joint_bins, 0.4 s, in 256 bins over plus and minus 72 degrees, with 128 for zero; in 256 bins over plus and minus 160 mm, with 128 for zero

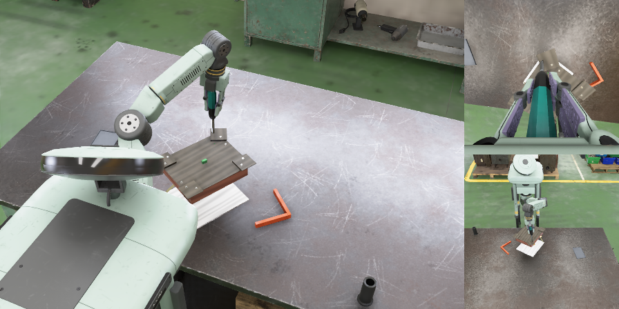R joints -39 115 78 62 76 114 -32, 800 60 331, -2 9 -100, 7 -99 -9, 27. Torso joints 616. Base. Camera -470 -560 1448, 67 29 -69, 39 -92 -1

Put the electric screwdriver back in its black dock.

128 128 128 128 128 128 128 1 128 128 128 128
